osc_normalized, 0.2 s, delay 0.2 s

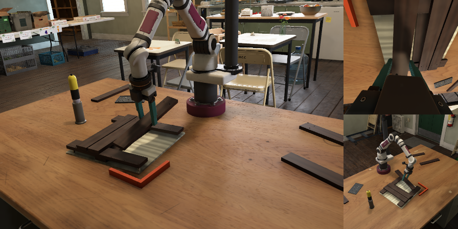R 379 10 106, -24 -15 -96, 2 -99 15, 47. Camera 1049 673 506, -71 -59 -38, -62 78 -7

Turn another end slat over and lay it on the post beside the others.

[0.040, -0.114, -0.099, -0.003, -0.126, 0.084, 0.07]
